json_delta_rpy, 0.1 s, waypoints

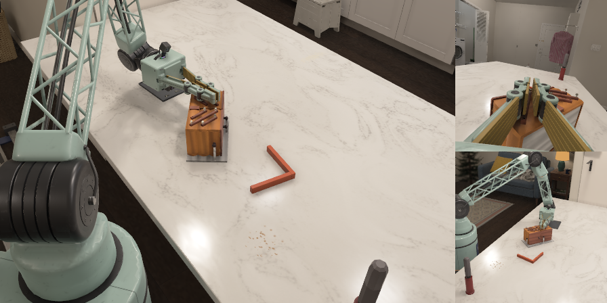R 624 -103 131, -45 -89 -3, -90 45 2, 6. Base. Camera -384 -426 822, 73 20 -65, 26 -97 0

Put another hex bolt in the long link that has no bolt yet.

{"arm": {"position": {"x": -0.1, "y": -0.2, "z": 5.1}, "rotation": {"roll": -0.3, "pitch": 0.2, "yaw": 0.0}, "grip": 0.03}, "base": {"forward": -0.4, "left": -0.3, "turn_left": 0.0}}
